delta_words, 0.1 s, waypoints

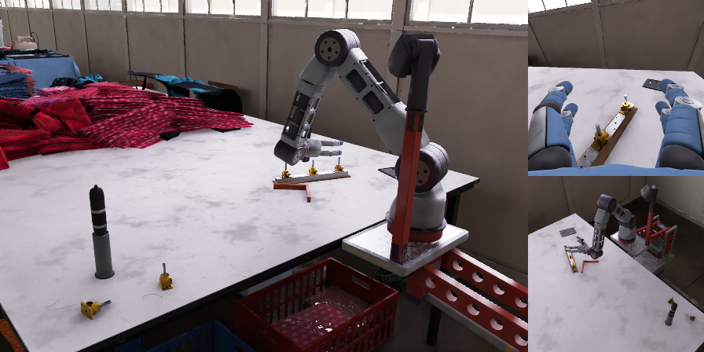R 230 481 1765, 56 12 82, 83 3 -56, 124, tips 19 -70 147, 18 70 147, -18 71 147, -18 -70 147. Base. Camera 635, 1 33 94, 100 -2 0

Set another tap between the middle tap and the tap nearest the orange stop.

R left 26 near 44 tipleft 5 close 22t500511500i500486500m500486500r500514500 B500500500
